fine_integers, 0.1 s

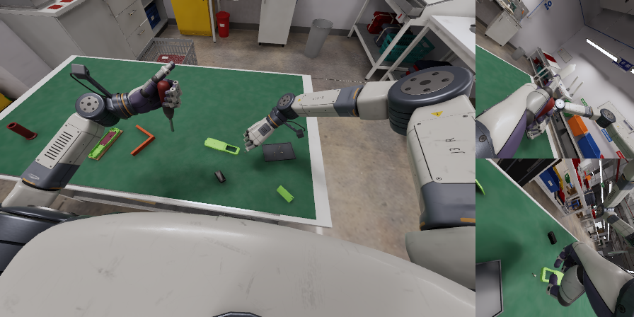R 520 14 85, 20 39 -90, -84 54 5, 6, tips 18 32 106, 18 62 108, 7 43 74, -10 40 66, -21 39 60. L 447 211 369, -17 -99 1, -99 17 0, 0, tips 65 -96 79, 22 -39 81, 5 -35 75, -11 -28 64, -28 -42 74. Base. Head 9 60. Camera 115 10 655, 49 7 -87, 15 -99 0
51999,1373,8453,-13051,24237,3570,588,1764,3173,10620,1819,6193,10811,658,4330,7401,-1033,3987,6556,-2145,3880,5969,44724,21140,36928,10793,-12772,10835,0,6454,-9636,7897,2158,-3940,8092,473,-3480,7472,-1117,-2850,6438,-2800,-4190,7431,0,0,0,1507,10473

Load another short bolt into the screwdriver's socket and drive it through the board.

52524,2391,7270,-12708,25893,2711,636,1763,3154,10623,1818,6190,10804,654,4359,7333,-1042,4060,6498,-2134,3882,5980,44798,21829,37175,10828,-12869,10782,0,6421,-9590,7989,2200,-3983,7697,478,-3603,7003,-1123,-2962,6074,-2799,-4178,7285,2,18,0,1483,10463
